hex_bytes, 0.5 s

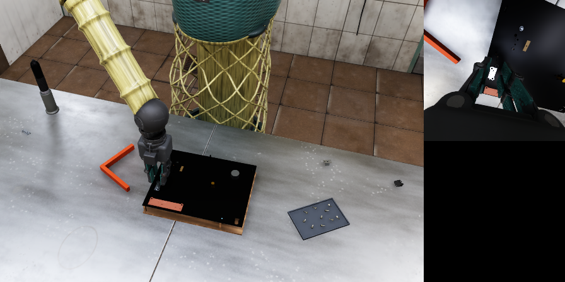R -156 921 739, -2 100 -1, 97 1 -24, 25. Base. Camera 1762, 0 73 69, 100 0 0

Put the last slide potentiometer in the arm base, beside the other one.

8017EF7887FF80280FA49800800800
